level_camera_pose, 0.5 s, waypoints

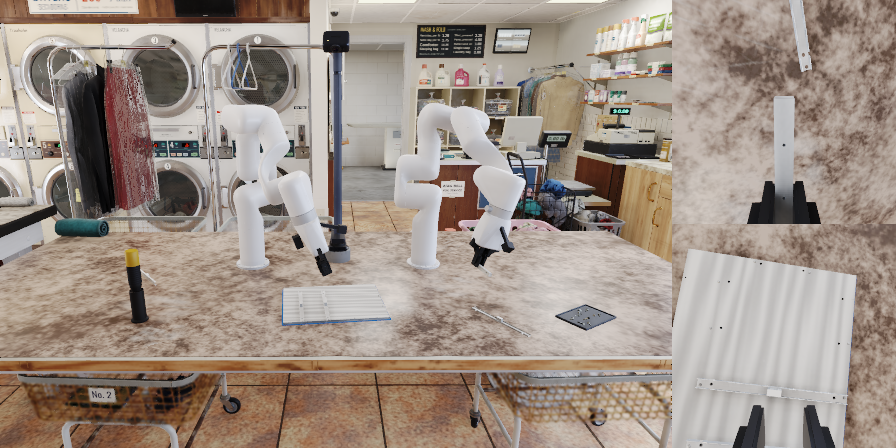R -39 488 1277, 34 94 1, 23 -8 -97, 26. L 458 500 1365, -30 95 0, -91 -29 -31, 11. Camera 627, 0 27 96, 100 0 0
R490622569534594501523492403026 L614625591470595500409471469011

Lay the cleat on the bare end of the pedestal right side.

R490615566548587501466519408026 L586620586458591500412459477000
